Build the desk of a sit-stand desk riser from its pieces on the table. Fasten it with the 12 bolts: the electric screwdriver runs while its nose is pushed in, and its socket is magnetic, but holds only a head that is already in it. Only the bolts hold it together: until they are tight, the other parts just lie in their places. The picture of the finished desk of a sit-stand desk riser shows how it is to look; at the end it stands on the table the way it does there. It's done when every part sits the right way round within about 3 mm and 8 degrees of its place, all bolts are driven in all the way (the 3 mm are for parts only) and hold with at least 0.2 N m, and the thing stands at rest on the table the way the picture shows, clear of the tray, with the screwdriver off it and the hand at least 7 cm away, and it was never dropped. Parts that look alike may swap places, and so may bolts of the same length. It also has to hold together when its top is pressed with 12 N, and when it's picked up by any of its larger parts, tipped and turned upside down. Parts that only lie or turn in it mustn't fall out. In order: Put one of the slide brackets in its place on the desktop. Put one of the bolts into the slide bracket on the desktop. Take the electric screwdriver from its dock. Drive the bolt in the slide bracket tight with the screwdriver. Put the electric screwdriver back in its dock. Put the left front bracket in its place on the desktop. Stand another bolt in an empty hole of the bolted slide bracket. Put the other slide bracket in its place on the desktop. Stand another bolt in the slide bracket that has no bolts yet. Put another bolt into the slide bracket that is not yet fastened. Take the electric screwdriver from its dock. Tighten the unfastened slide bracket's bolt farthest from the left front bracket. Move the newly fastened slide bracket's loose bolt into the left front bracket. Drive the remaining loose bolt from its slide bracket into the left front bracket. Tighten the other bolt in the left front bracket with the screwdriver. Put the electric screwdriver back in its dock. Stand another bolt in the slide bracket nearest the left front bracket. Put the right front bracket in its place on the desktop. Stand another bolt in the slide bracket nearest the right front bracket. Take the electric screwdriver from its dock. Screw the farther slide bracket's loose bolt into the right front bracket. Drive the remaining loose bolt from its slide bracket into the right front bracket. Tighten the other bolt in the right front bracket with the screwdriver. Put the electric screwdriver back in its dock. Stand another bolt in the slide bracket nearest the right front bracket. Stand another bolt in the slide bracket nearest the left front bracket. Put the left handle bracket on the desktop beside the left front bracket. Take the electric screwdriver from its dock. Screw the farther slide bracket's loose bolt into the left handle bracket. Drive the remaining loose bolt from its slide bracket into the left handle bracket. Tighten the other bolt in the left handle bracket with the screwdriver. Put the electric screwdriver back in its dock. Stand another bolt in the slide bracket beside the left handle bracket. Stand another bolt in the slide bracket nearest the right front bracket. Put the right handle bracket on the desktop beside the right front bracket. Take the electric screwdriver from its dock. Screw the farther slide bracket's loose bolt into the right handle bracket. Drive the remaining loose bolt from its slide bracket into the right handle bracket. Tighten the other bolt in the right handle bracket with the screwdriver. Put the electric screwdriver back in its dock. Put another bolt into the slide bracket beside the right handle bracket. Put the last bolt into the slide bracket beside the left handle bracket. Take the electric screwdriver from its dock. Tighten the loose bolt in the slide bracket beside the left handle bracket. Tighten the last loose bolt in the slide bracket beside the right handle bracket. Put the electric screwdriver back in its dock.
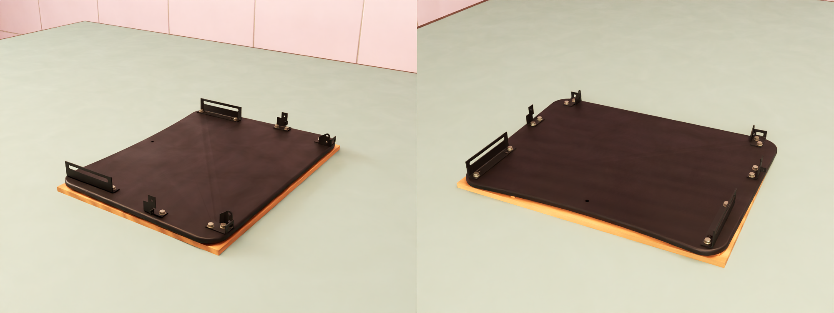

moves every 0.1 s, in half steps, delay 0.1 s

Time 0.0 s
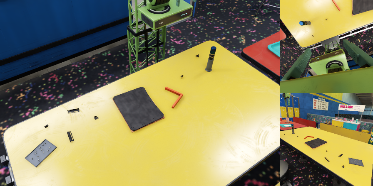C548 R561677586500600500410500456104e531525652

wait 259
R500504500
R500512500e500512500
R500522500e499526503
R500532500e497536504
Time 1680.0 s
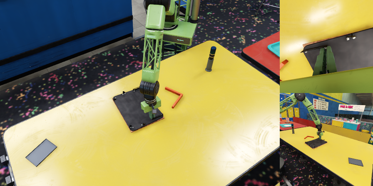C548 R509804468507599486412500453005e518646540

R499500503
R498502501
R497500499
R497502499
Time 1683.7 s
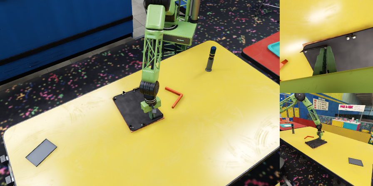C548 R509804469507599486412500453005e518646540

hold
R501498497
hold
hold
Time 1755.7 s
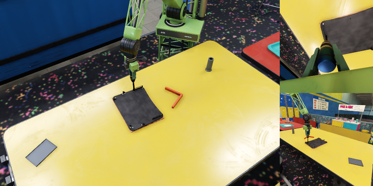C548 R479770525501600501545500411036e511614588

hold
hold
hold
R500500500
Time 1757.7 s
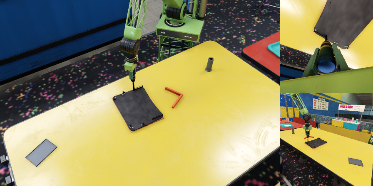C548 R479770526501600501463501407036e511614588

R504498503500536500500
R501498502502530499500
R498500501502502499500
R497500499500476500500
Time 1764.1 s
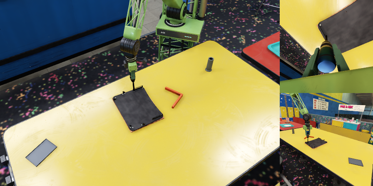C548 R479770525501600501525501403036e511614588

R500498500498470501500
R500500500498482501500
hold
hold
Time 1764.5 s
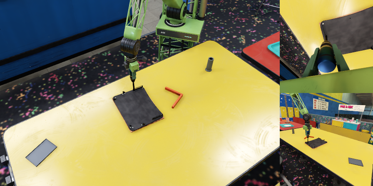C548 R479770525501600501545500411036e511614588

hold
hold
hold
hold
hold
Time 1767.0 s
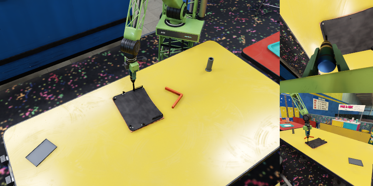C548 R479771525501600501546500411036e510615587

R500506500
hold
hold
R500506500
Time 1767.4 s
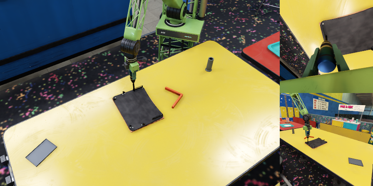C548 R479771525501600500546500411036e510615587

hold
hold
R500506500
hold
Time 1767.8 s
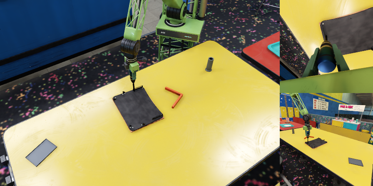C548 R479771525501600500546500411036e510615587

R499508498
hold
hold
hold
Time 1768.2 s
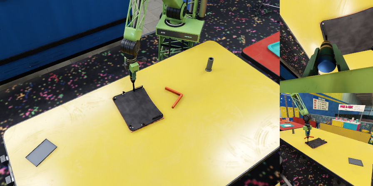C548 R479771525501600501546500411036e510615587

hold
hold
hold
R502506499
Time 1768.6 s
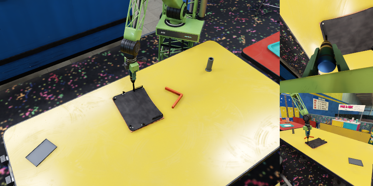C548 R479771525501600501546500411036e510615587

hold
hold
R500506500
hold
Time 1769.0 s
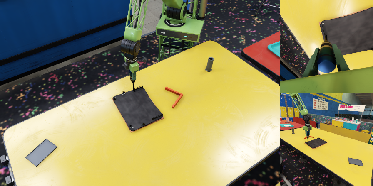C548 R479771525500600501546500411036e510615587

hold
hold
hold
R500502500
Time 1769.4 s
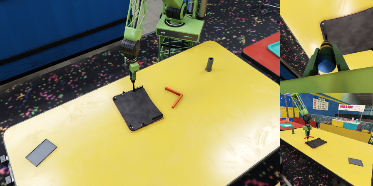C548 R479771525501600501546500411036e510615587

R500498500
R500498500
hold
hold
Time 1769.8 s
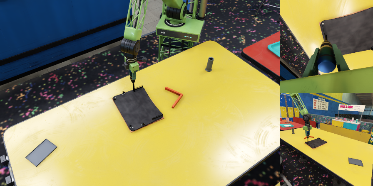C548 R479771525501600500546500411036e510615587

hold
R500500500
hold
hold
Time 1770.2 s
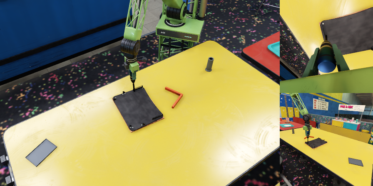C548 R479771525501600500546500411036e510615587

hold
hold
hold
hold
hold
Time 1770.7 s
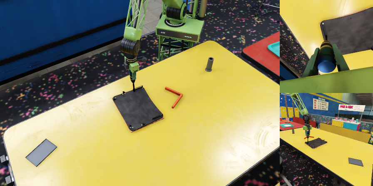C548 R479771525501600500546500411036e510615587

hold
hold
hold
hold
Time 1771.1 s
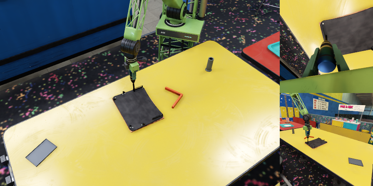C548 R479771525501600500546500411036e510615587

hold
hold
hold
hold
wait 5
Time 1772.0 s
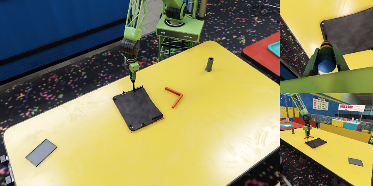C548 R479771525501600500546500411036e510615587

hold
hold
hold
hold
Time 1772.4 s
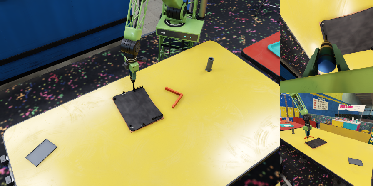C548 R479771525501600500546500411036e510615587

hold
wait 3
R500502500
hold
R497504499
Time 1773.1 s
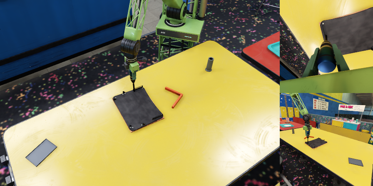C548 R479771525501600500546500411036e510615587

R495504498
R493502499499500498500
R492502497
R492504497502500499500
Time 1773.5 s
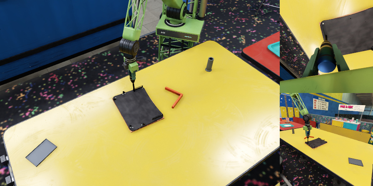C548 R478771525503600501546499411036e509615587

R489504496502500499500
R488504497501502497500
R487502495501502497500
R487504495502500499500
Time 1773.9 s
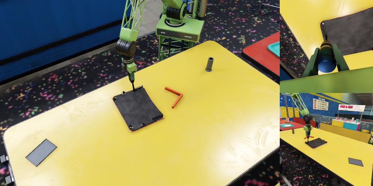C548 R477771525508600503545499411036e507617586

R488504493502500499500
R486504493503500496500
R485506492503500496500
R484506494503500496500
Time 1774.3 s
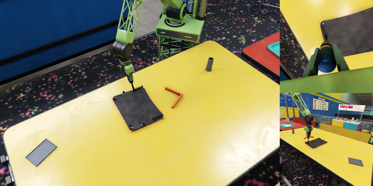C548 R475771524514599506545499411036e504620585

R485506492503500496500
R486506493502500495500
R486506493502500495500
R486506493504500494500
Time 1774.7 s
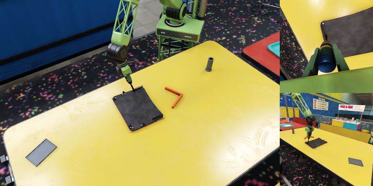C548 R473772522520598509545499411036e500623583

R486506493504500494500
R488506494503500496500
R488506494503500496500
R489506496502500495500
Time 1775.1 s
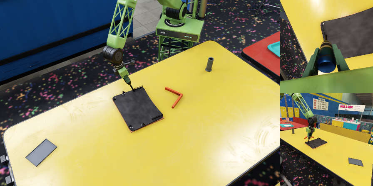C548 R471773521527595513545500411036e496627581

R489506496502500495500
R492504497503500496500
R494504496503500496500
R494504496501500497500
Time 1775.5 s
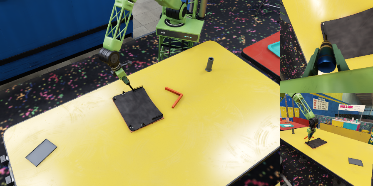C548 R469773520532593516545499411036e492631579

R496502497501500497500
R496502497501500497500
R499502498501500497500
hold
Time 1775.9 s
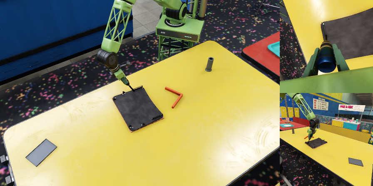C548 R468774520535592517545500411036e491633578

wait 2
R500500500
R500498500
R499494498
R499492498
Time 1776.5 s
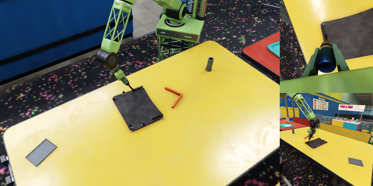C548 R468774520535592517545500411036e491633578

R500490496
R502490495501500497500
R503490492
hold
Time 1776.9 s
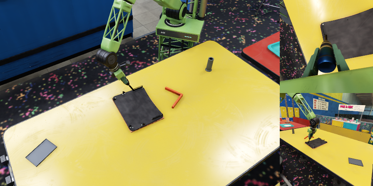C548 R468772519535592517545499411036e491633578

hold
hold
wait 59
R500496500
R497486499
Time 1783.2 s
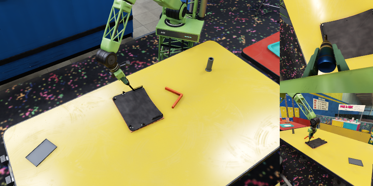C548 R468772518536592518545499411036e491633578

R494472496
R494454496
R496440497
R499434498
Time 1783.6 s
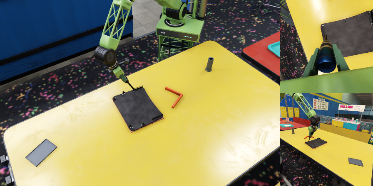C548 R467764518536592518545499411036e492631580

R501438497
R501454497
R500466500
R501482502
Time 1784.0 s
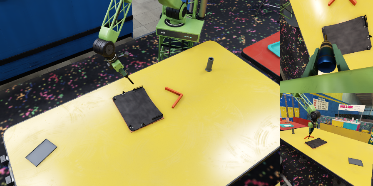C548 R467753517536592518545499411036e495625584

R501492502
hold
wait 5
B499501500
B494505500
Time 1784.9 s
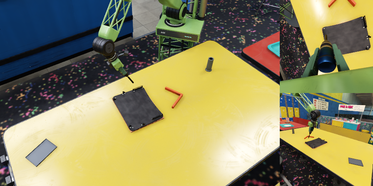C548 R467752517536592518545499411036e495624585

B486511500
B477518500
B469525500
B463530500
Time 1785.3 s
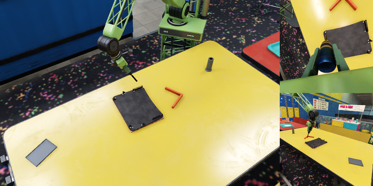C548 R475752522536592518545499411036e501624589

B457534500
B453537500
B450540500
B448542501
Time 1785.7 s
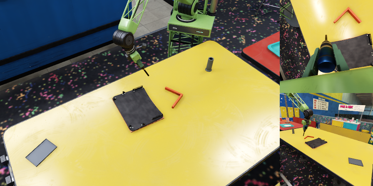C548 R496751535536592518545499411036e520624601

B447543501
B448542500
B451539500
B454536500
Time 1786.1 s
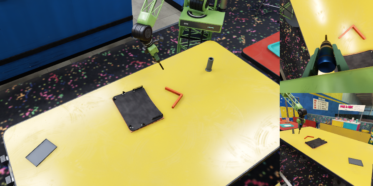C548 R521751551536592518546499411036e546624616

B459533500
B465529500
B472523500
B479517500
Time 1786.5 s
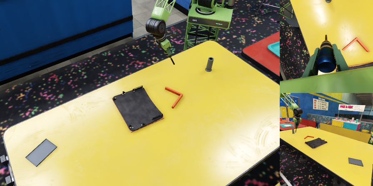C548 R539751562536592518546499411036e565624629

B487510500
hold
hold
hold
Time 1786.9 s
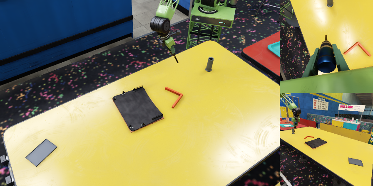C548 R544751565536592518546499411036e572624633

hold
hold
hold
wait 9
R505492502498500501500
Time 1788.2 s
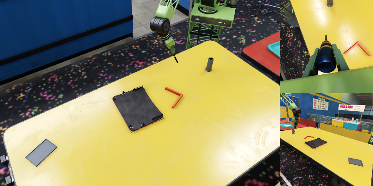C548 R544752565536592518546499411036e572624633

R515482504497498504500
R533468509495496507500
R551458509491494509500
R566450513490494511500
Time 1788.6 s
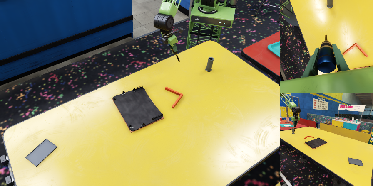C548 R549747566532593515547498412036e576620635

R571448515488492512500
R578450516488492512500
R582456518488492512500
R586466517488490512500
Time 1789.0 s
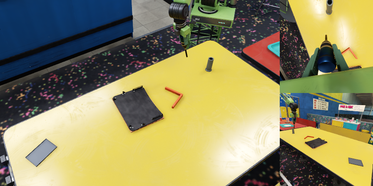C548 R565737569522597508552495415036e591606645

R587474516490490511500
R588480518491492513500
R589486519493492512500
R590494521494490510500
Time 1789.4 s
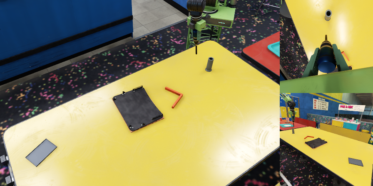C548 R584732573512599502559494419036e606596654

R589504519495490509500
R587512520496492511500
R586518518498492510500
R579524517500492509500
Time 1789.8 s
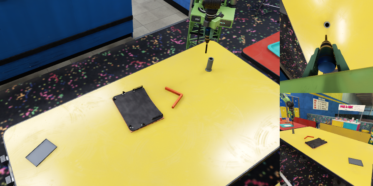C548 R604734578504600499564497424036e619591660

R567530515501492506500
R545530512502496504500
R520530506503498501500
R505522502
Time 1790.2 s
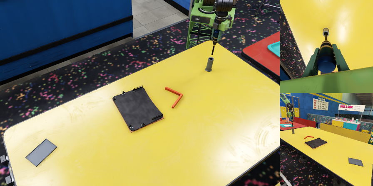C548 R616741580499600500568500426036e628591658

hold
R500498500
hold
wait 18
R500504500498500501500
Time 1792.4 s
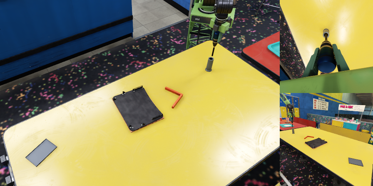C548 R616743580500600500568501427036e628592655

R501518502497500504500
R501534502
R501548502498500501500
R499560503
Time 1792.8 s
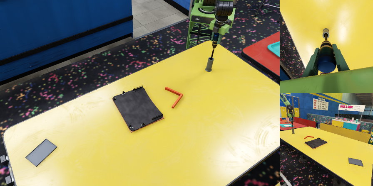C548 R617748580498600499568501427036e628593653

R499568503
R499572503
R501568502
R503558501
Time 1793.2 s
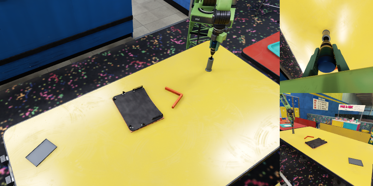C548 R616764581498600499568500427036e626600642

R503544501
R500530500
R500518500
R500510500
